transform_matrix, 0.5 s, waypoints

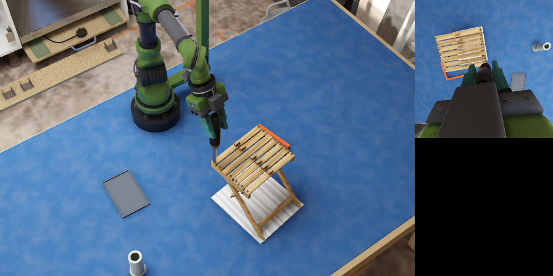R 397 -31 373, 38 5 -92, 15 -99 1, 34. Camera 1139 -574 1605, -48 33 -81, 57 82 0
matrix: 0.911 0.154 0.383 0.397 0.146 -0.988 0.049 -0.031 0.385 0.012 -0.923 0.373; gripper: 0.034

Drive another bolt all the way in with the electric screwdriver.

matrix: 0.884 0.131 0.448 0.384 0.332 -0.851 -0.407 0.053 0.328 0.509 -0.796 0.356; gripper: 0.000
